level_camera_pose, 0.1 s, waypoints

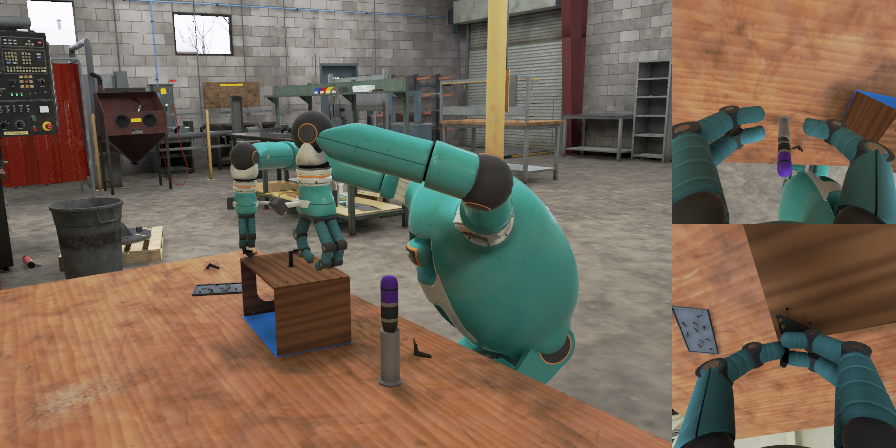R -243 369 1528, -4 100 2, 23 3 -97, 0, tips 0 -8 129, 12 5 129, -12 9 131. L -41 288 1037, 0 100 1, -52 0 85, 37, tips 0 28 130, 12 -27 131, -12 -27 131. Base. Camera 1319, -1 20 98, 100 3 0
R439592632496600502523503403000t500500500i500500500m500500500 L490572509500600501448500585037t500500500i500500500m500500500 B500500500

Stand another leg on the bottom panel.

R441593631497600500515501401000t500502498i500501500m500495497 Lm500500499
